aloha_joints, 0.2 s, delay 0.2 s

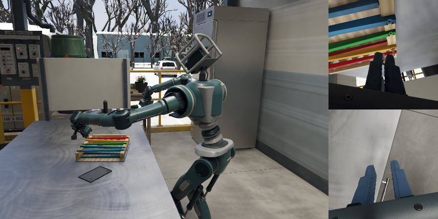R joints 103 21 -118 71 -91 62 65, 637 -156 917, 36 -10 -93, -22 -97 1, 24. L joints 62 62 -62 57 -63 64 85, 583 449 889, 45 -51 -73, 89 33 32, 6. Torso joints 363. Base. Camera -654 1276 1387, 59 -78 -22, -80 -60 1
[1.081, 1.085, -1.083, 0.996, -1.101, 1.121, 1.483, 0.06, 1.795, 0.361, -2.066, 1.235, -1.593, 1.086, 1.136, 0.22, 0.363, 0.000, 0.000, 0.000]

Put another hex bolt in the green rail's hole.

[1.073, 1.057, -1.094, 0.975, -1.074, 1.035, 1.773, 0.04, 1.795, 0.362, -2.066, 1.236, -1.593, 1.086, 1.136, 0.22, 0.363, 0.000, 0.000, 0.000]
